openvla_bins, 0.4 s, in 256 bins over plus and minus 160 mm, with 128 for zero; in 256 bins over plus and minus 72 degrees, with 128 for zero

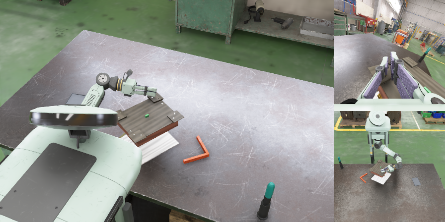R -68 -97 1861, 98 19 2, -6 42 -91, 5. Base. Camera 1448, -1 -73 -69

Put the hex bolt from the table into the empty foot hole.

137 132 132 133 132 126 0 128 128 128
